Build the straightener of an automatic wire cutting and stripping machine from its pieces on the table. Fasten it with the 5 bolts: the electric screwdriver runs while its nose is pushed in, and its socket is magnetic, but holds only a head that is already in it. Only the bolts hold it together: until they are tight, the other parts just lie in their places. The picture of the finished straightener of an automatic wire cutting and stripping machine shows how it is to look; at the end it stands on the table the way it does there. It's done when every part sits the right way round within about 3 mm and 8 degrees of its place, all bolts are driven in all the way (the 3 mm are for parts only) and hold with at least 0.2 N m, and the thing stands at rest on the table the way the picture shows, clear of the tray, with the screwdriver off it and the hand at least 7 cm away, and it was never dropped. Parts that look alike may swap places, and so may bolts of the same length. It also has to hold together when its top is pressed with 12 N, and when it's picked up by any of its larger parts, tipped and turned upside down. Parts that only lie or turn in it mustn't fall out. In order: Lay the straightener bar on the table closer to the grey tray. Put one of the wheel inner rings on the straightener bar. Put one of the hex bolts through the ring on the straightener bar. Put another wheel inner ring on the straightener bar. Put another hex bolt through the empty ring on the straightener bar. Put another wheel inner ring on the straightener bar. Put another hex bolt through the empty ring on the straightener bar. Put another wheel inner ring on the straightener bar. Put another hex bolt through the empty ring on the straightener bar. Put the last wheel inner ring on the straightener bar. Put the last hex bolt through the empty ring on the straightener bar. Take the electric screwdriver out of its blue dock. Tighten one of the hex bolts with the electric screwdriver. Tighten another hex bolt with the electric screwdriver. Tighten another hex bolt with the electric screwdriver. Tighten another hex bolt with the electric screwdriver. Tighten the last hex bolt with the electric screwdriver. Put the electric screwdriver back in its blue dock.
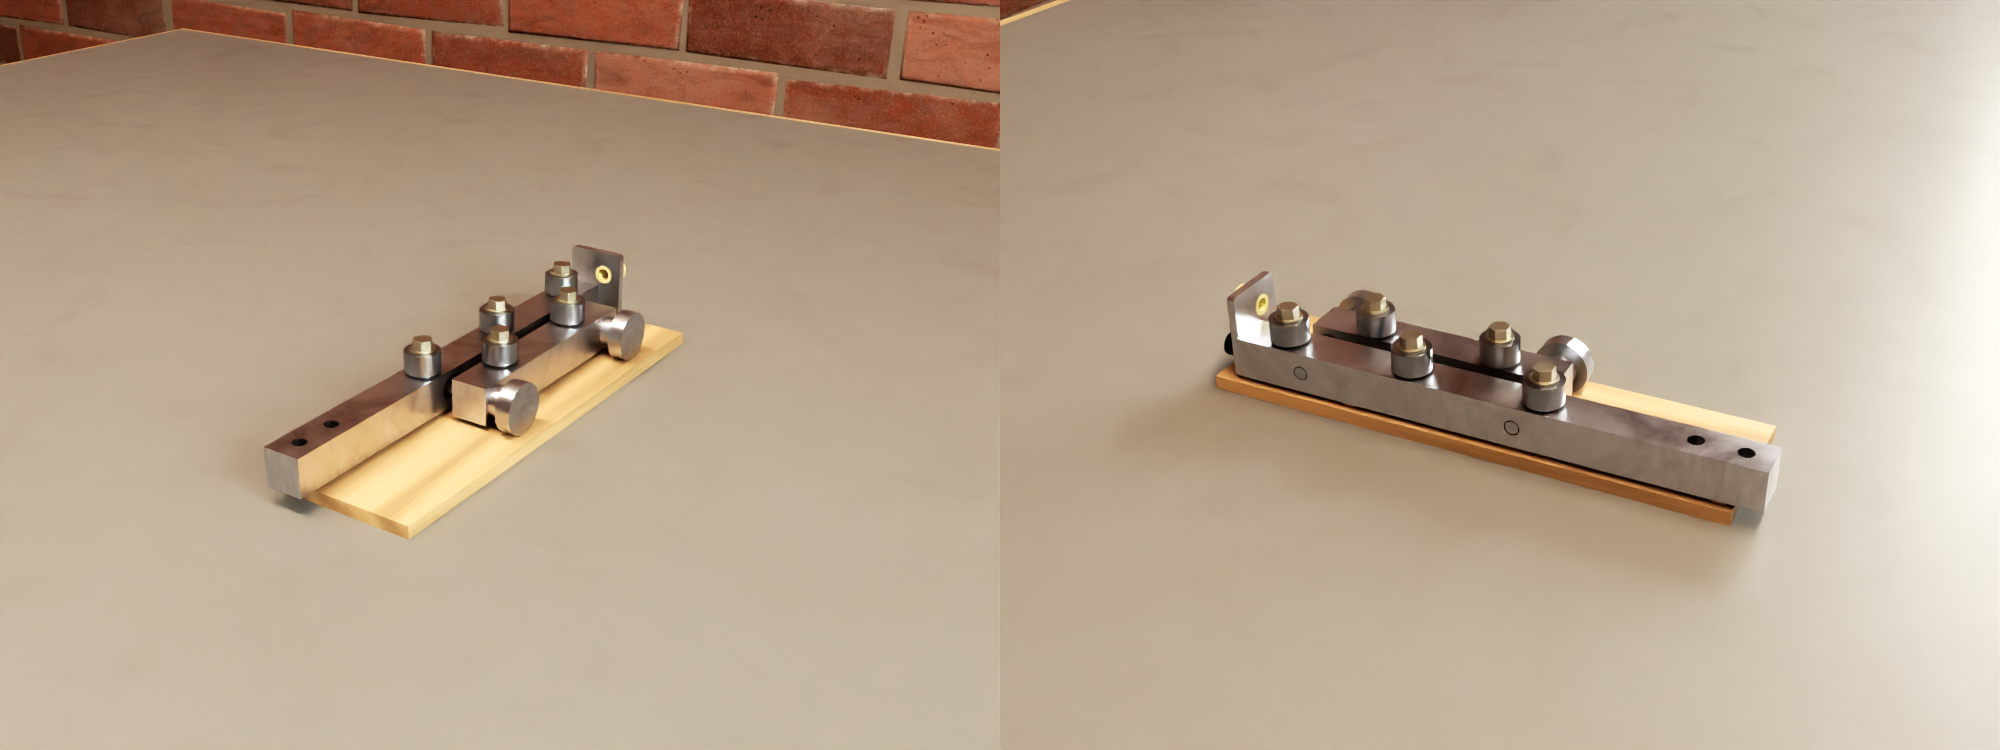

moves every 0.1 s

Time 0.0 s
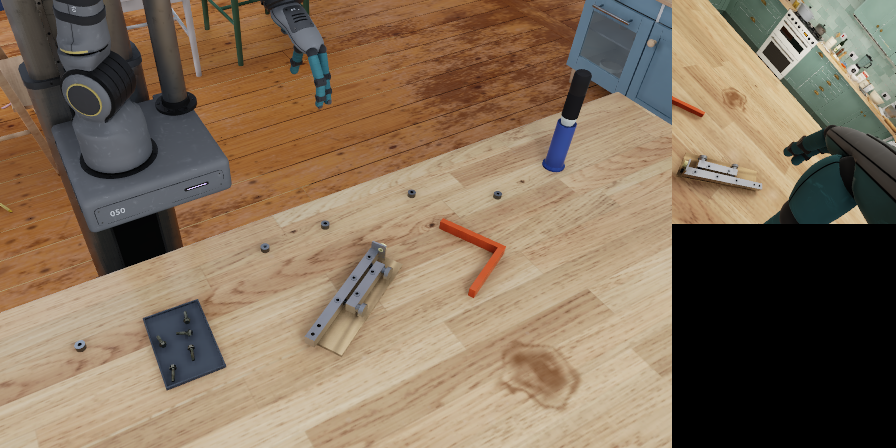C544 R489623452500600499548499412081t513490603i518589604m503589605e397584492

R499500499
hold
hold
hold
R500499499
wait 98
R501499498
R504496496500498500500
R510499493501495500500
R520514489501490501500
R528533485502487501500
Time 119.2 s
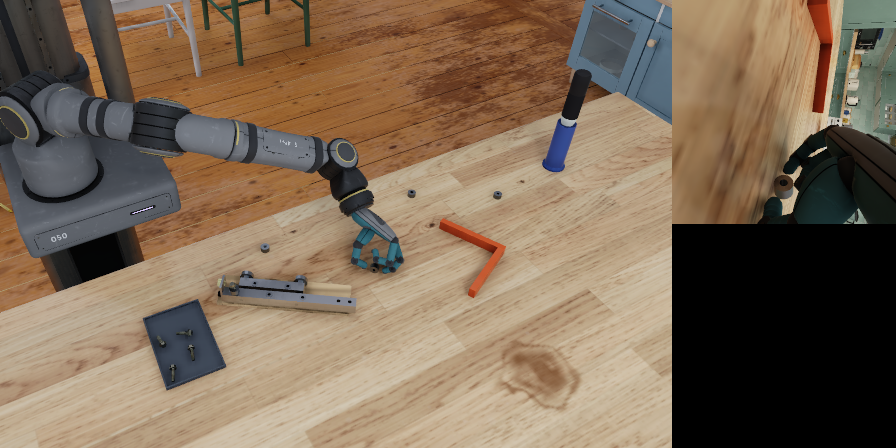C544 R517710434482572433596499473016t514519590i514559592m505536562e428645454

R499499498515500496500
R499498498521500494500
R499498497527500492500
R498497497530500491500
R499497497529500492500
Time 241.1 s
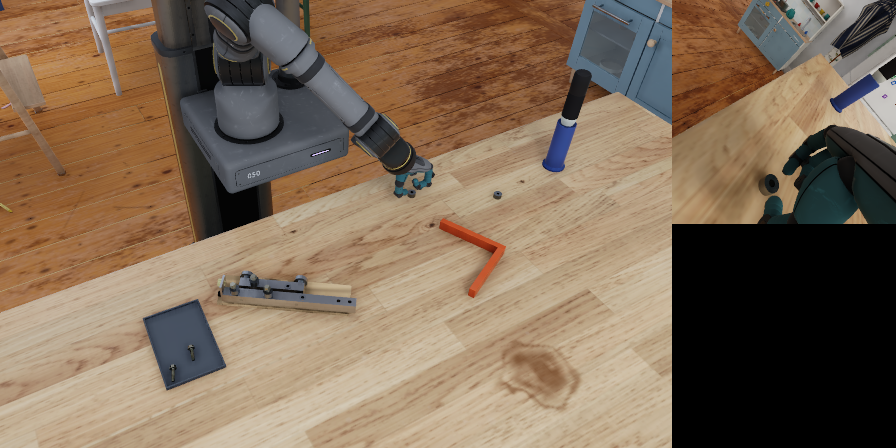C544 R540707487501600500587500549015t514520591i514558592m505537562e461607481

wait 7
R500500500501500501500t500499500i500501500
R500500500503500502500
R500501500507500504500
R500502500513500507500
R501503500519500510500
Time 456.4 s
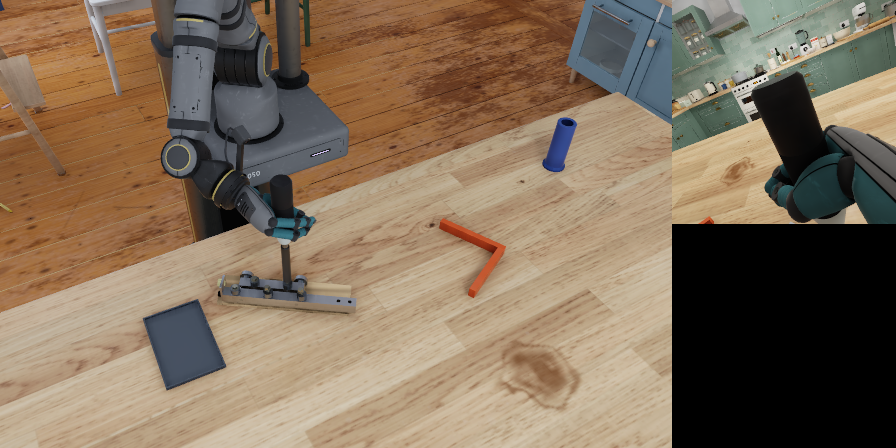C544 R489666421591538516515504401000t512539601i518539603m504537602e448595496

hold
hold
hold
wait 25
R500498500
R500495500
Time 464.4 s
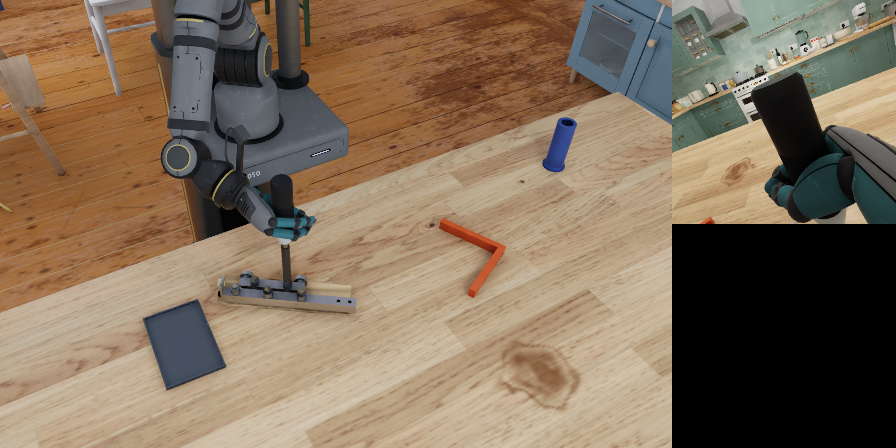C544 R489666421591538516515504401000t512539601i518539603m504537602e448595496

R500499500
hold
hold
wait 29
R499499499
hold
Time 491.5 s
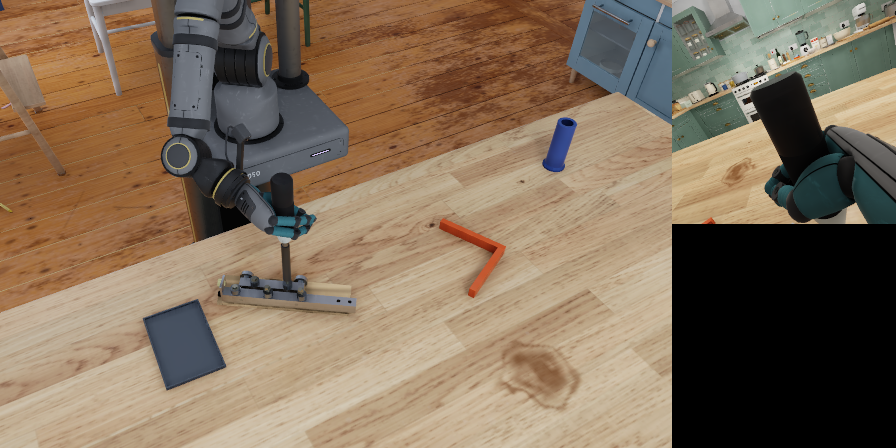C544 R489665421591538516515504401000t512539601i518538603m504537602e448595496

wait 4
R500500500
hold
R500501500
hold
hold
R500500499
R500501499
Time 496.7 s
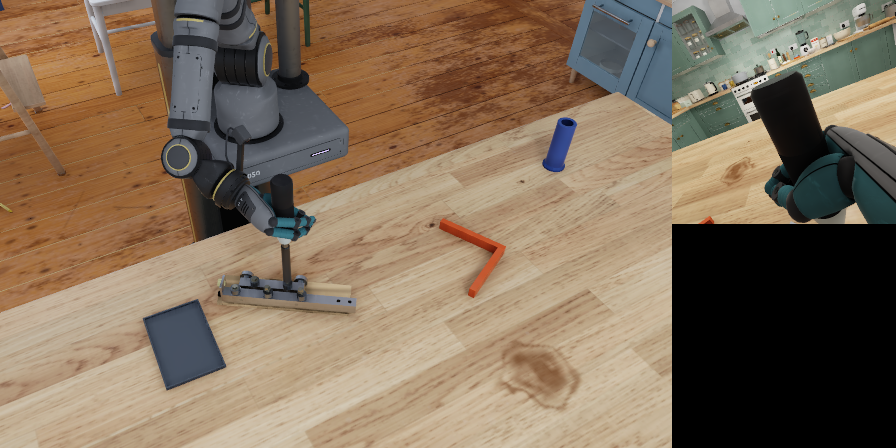C544 R489666421591539516515504401000t512539601i518538603m504537602e448595496

R500503500
hold
R500503499
hold
hold
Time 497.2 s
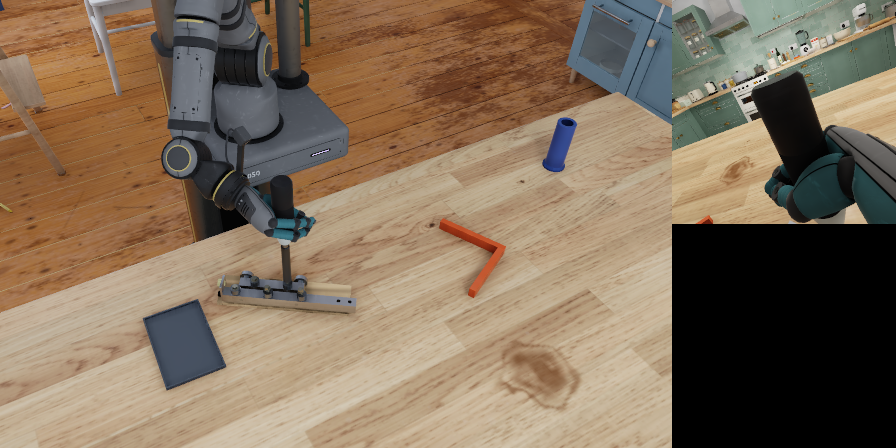C544 R489666421591539516515504401000t512539601i518538603m504537602e448595496

R500503500
hold
R501503500
hold
R501503500
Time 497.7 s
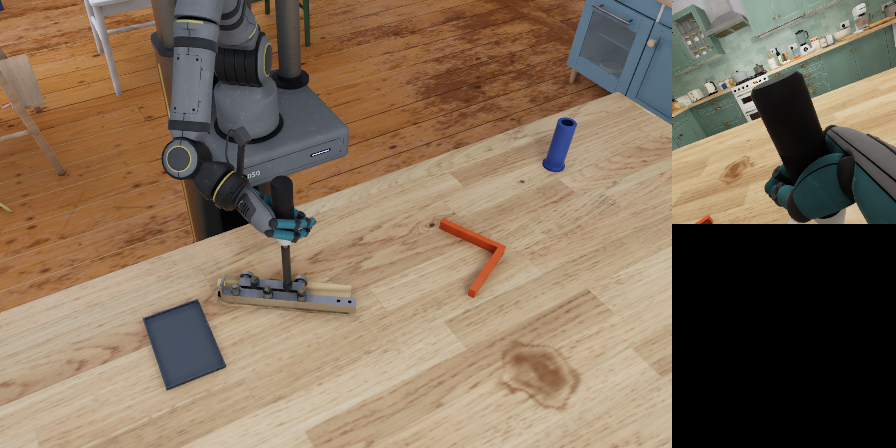C544 R489667421591539516515504401000t512539601i518538603m504537602e448596496

hold
R500503500
R500504499
hold
hold
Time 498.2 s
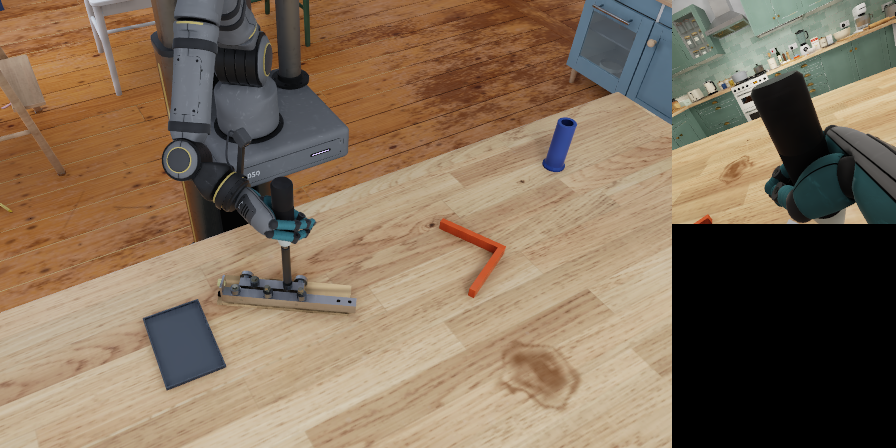C544 R489667421591539516515504401000t512539601i518538603m504537602e448596495

R500503500
R500503500
hold
hold
R501504500
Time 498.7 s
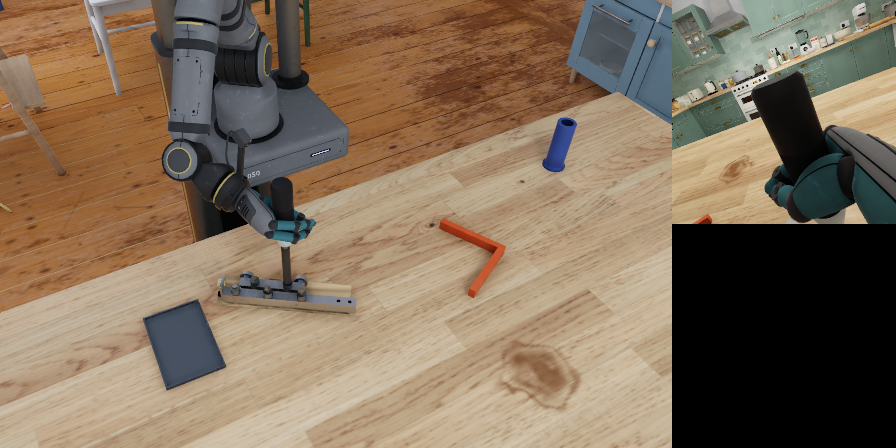C544 R489667421591539516515504401000t512539601i518538603m504537602e448596495

hold
hold
hold
R500503499
hold
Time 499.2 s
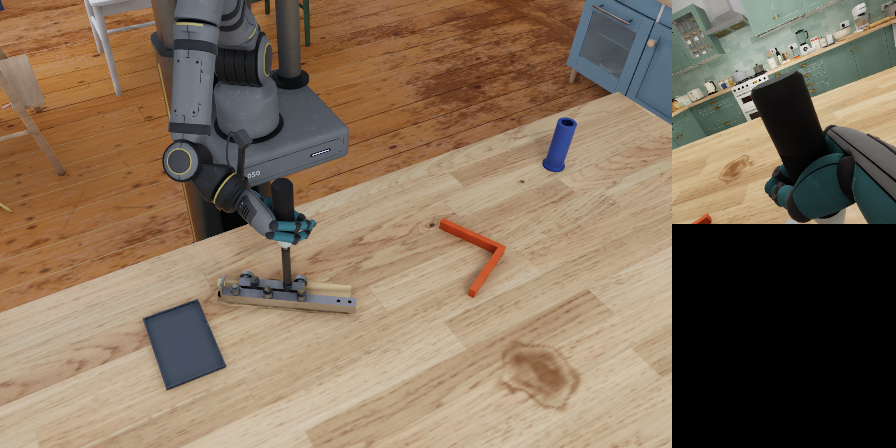C544 R489668421591539516515504401000t512539601i518538603m504537602e448596495

R500504499
R500504500
R500504500
R500504500
hold
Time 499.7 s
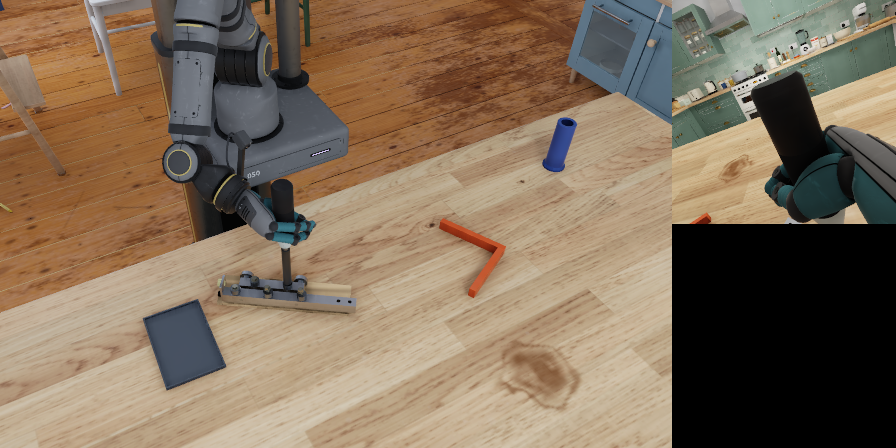C544 R489668421591539516515504401000t512539601i518538603m504537602e448596494

hold
hold
hold
hold
R501501499
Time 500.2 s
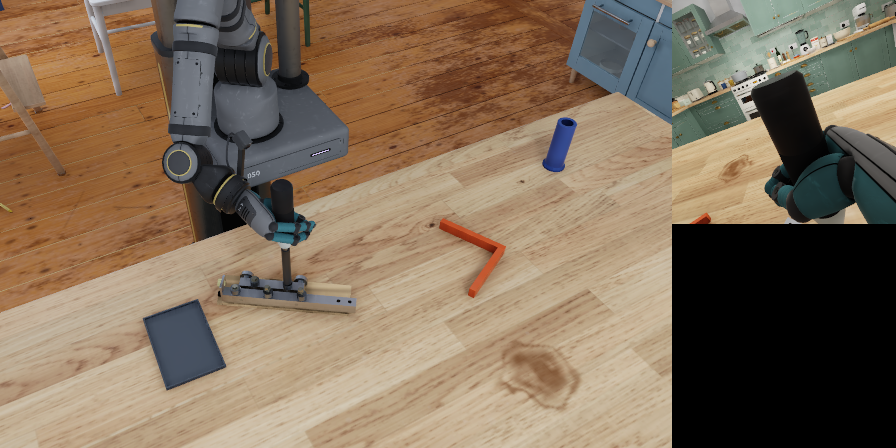C544 R489668421591539515515504401000t512539601i518538603m504537602e448596494

R501499499
R501497499
R501496500
R500495500500500499500
R500494500
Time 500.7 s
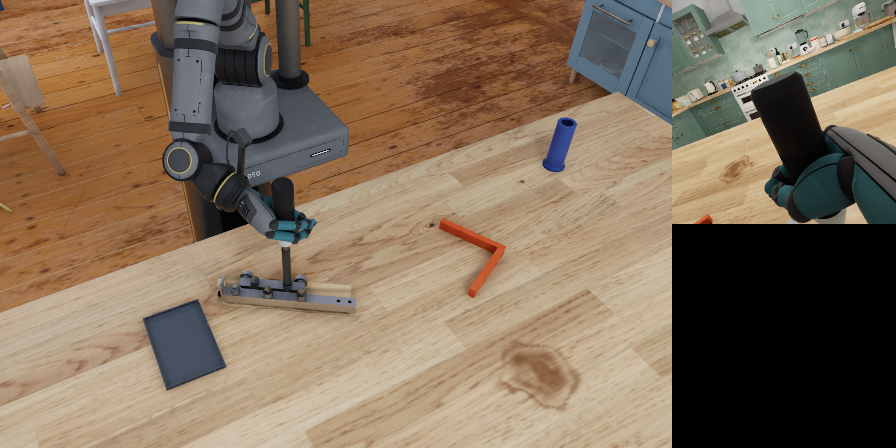C544 R489667421591539516515504401000t512539601i518538603m504537602e448596495

R500493500
R500493500
hold
hold
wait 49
R499498499
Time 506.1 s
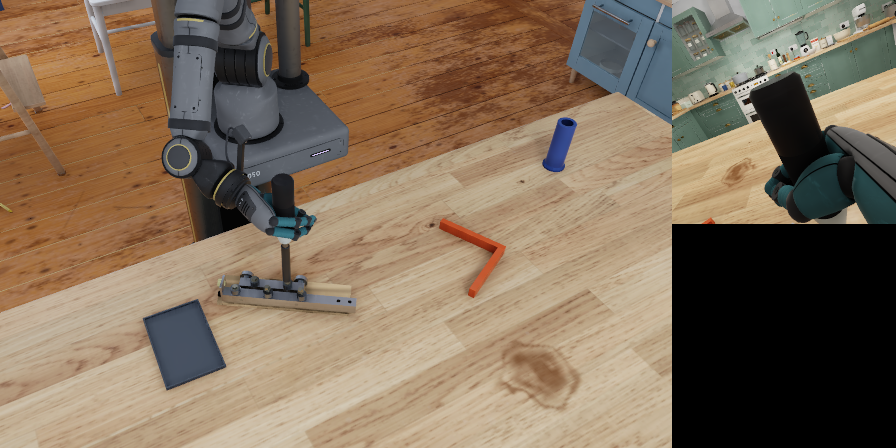C544 R489665421591538516515504401000t512539601i518538603m504537602e448595496

R496494498
R492491496500500500500
R483491491500500499500
R477494488
R477498487
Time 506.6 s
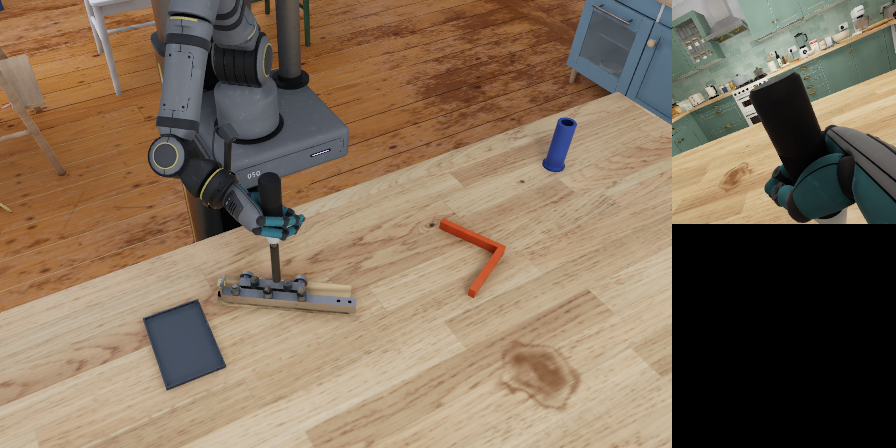C544 R484663418592537515515504401000t512539601i518538603m504537602e447596496

R482501490501500499500
R489502494
Rt510523488
hold
hold
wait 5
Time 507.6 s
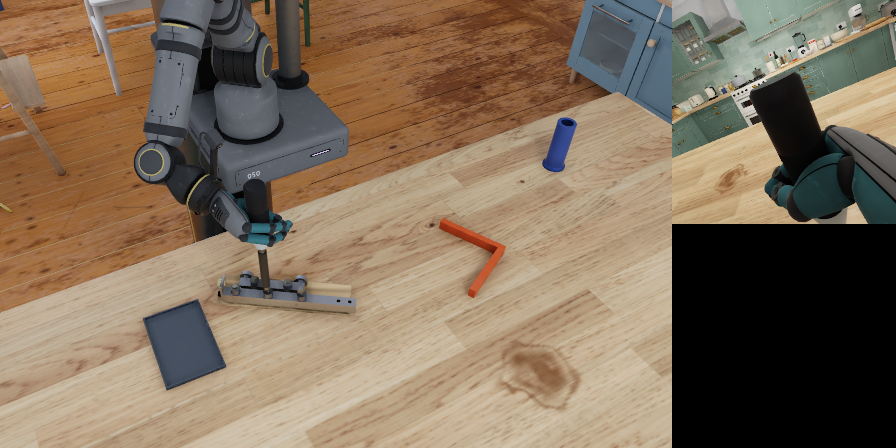C544 R480664416592536516515504401000t512539601i518538603m504537602e445597493

Rt510523487
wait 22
R501500499
hold
R501501499
hold
R500501500
hold
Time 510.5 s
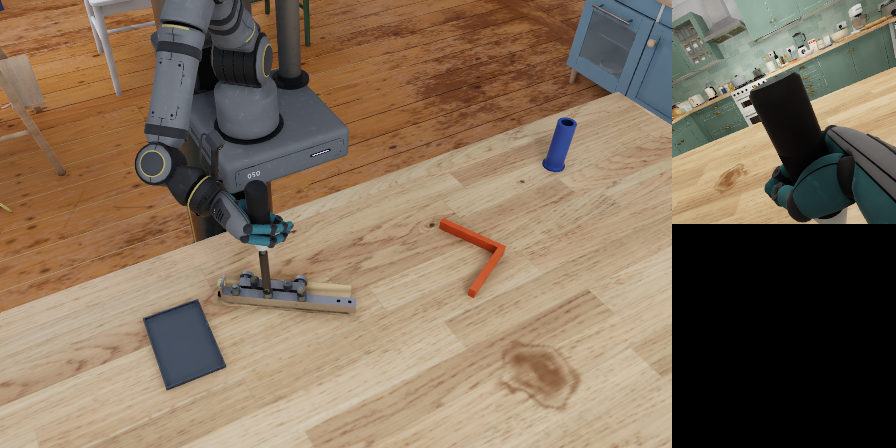C544 R481664416592536516515504401000t512539601i518538603m504537602e445598492

R500501500
hold
R500501500
hold
R500501500
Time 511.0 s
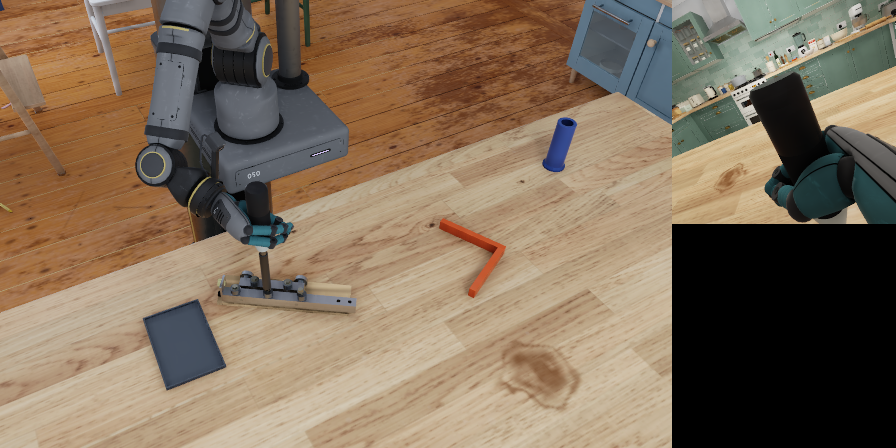C544 R481665416592536516515504401000t512539601i518538603m504537602e445598492

hold
R500501500
R500499500
hold
hold
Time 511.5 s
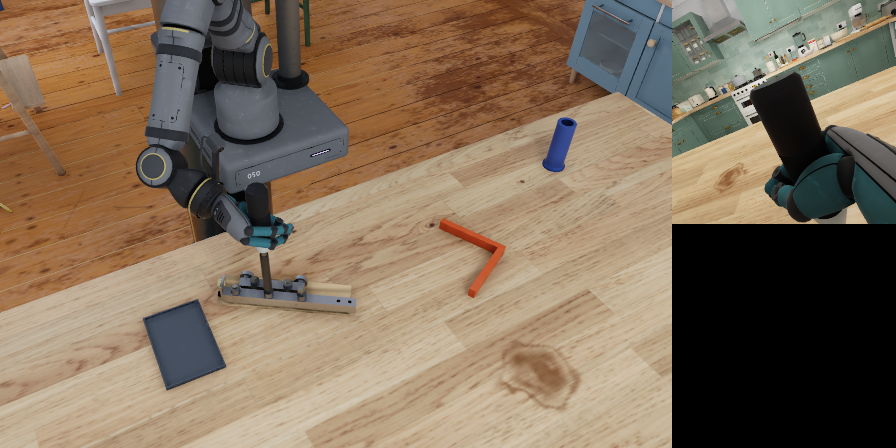C544 R481665416592536516515504401000t512539601i518538603m504537602e445598492

hold
hold
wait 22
R500498499
hold
R501498500
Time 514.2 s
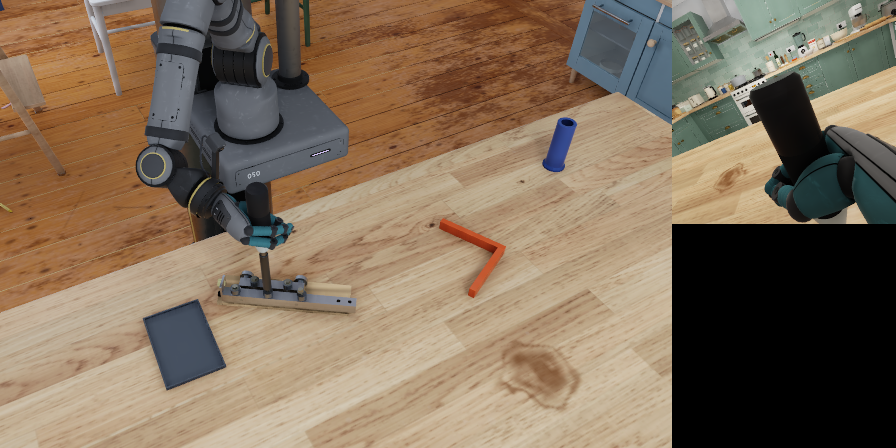C544 R481665416592536516515504401000t512539601i518538603m504537602e445598492

R501498500
hold
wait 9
R500500500
hold
hold
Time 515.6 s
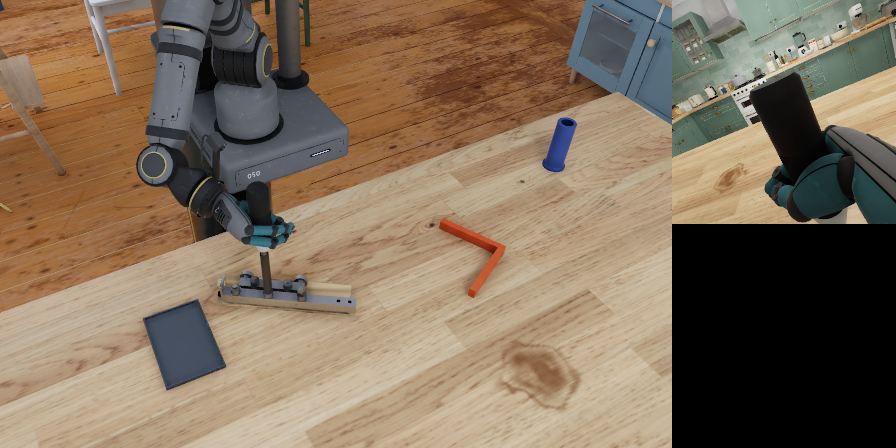C544 R481665416592536516515504401000t512539601i518538603m504537602e445598492

R500500500
R500501500
hold
hold
hold
R500500500
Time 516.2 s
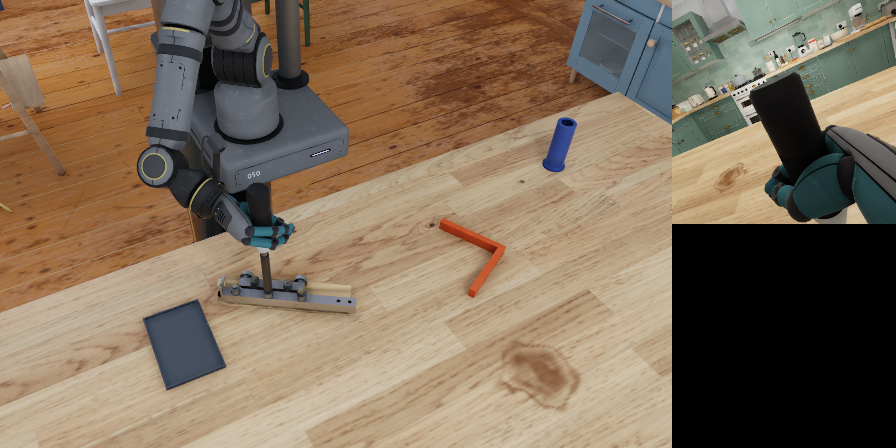C544 R481665416592536516515504401000t512539601i518538603m504537602e445598492

hold
R499500500
R499500500
hold
hold
R500499500
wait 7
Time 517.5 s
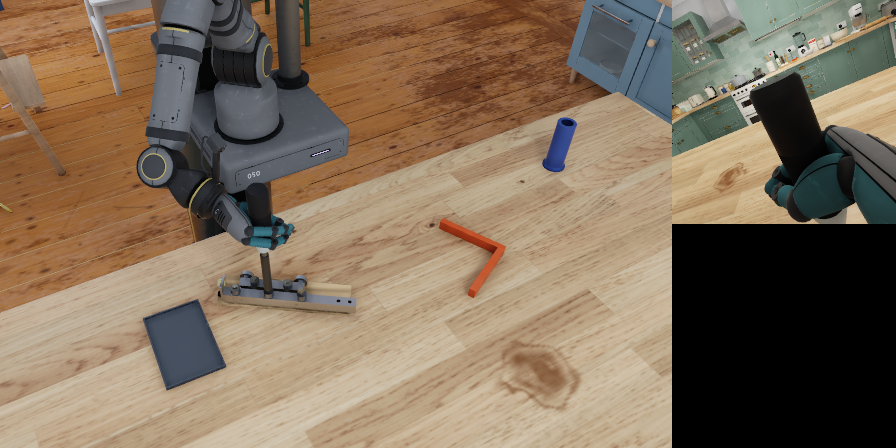C544 R481665416592536516515504401000t512539601i518538603m504537602e445598492

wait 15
Rt511523487
hold
hold
hold
hold
hold
hold
R500500499
hold
R500501499
R500502500
R500503500
hold
R500503500
R500503500
hold
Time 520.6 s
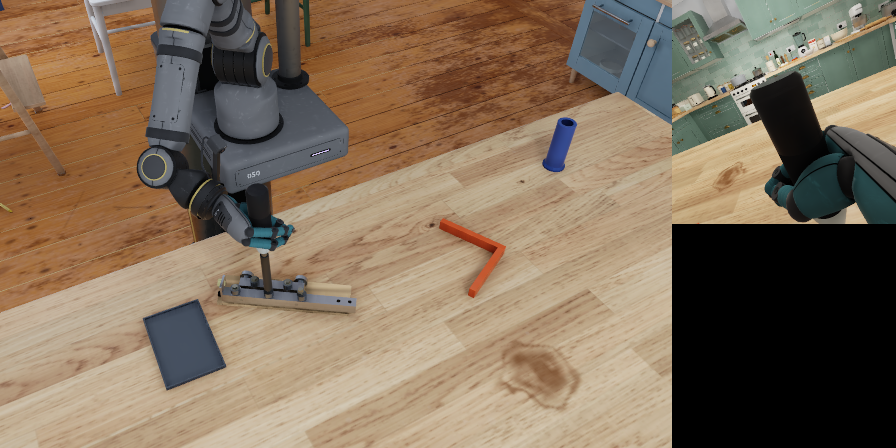C544 R481666416592536516515504401000t512539601i518538603m504537602e445598492

R500503500
hold
R500503500
R500503499
R500504499
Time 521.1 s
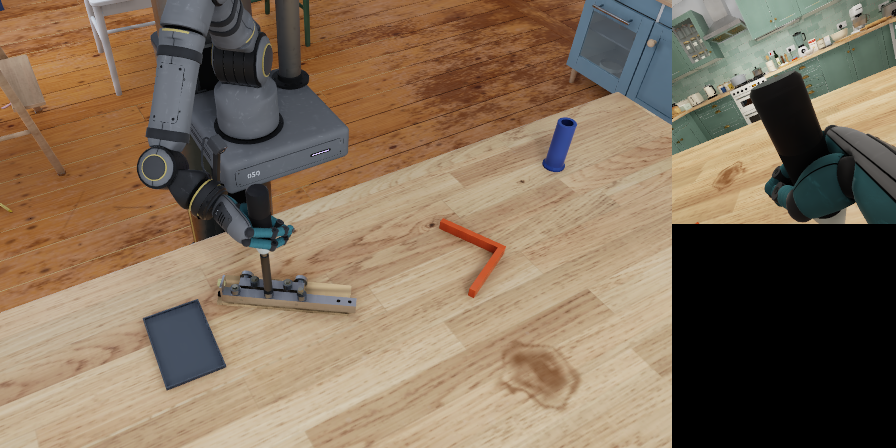C544 R481666416592537516515504401000t512539601i518538603m504537602e445598491

hold
hold
hold
R500503500
hold
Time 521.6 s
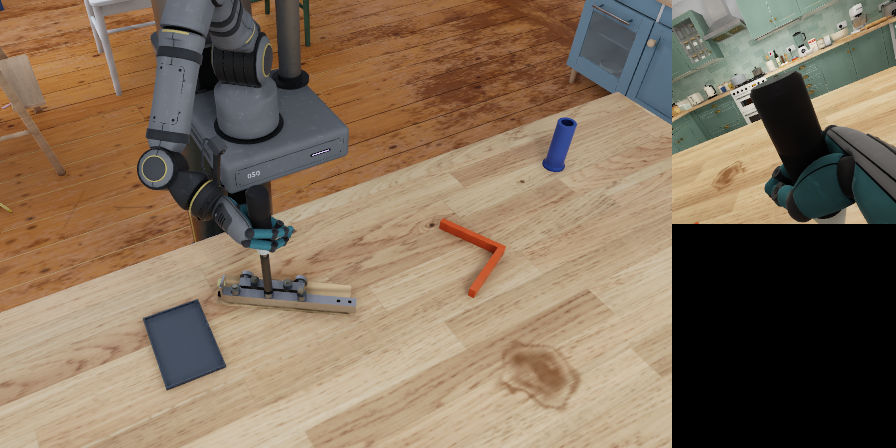C544 R481667416592537516515504401000t512539601i518538603m504537602e445598491

R500504500
hold
hold
hold
R500503499
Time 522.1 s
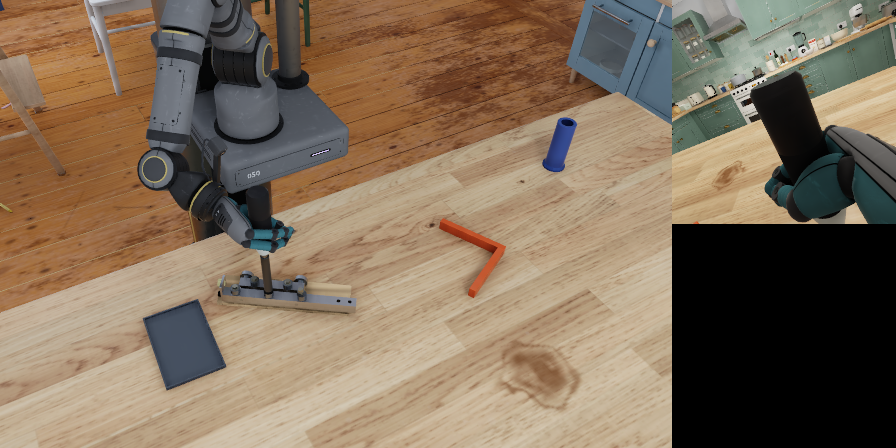C544 R481667416592537516515504401000t512539601i518538603m504537602e445599491

R500504499
hold
hold
hold
R500504500
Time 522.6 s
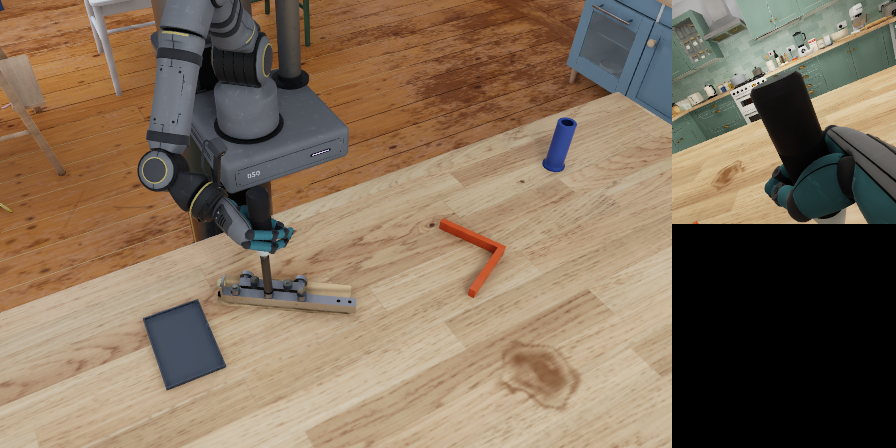C544 R481667416592537516515504401000t512539601i518538603m504537602e445599491

hold
hold
R500504499
hold
R500504499
